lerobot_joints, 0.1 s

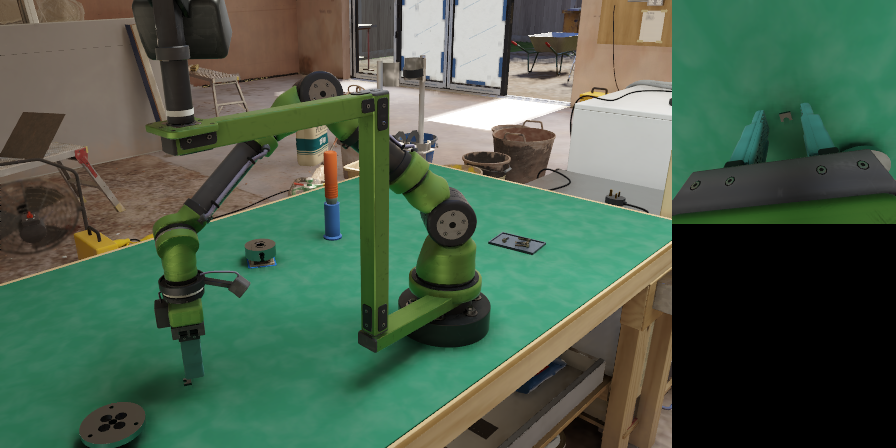R joints -49 41 27 93 -39 60 6, 171 430 39, 0 -1 -100, -89 46 0, 41. Camera -605 806 596, 69 -62 -37, -67 -74 -3
{"j1.pos": -49.0, "j2.pos": 41.4, "j3.pos": 27.2, "j4.pos": 93.3, "j5.pos": -39.0, "j6.pos": 59.9, "j7.pos": 6.2, "grip.pos": 44}

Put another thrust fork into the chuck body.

{"j1.pos": -49.2, "j2.pos": 43.2, "j3.pos": 26.9, "j4.pos": 93.6, "j5.pos": -39.6, "j6.pos": 57.6, "j7.pos": 6.0, "grip.pos": 28}
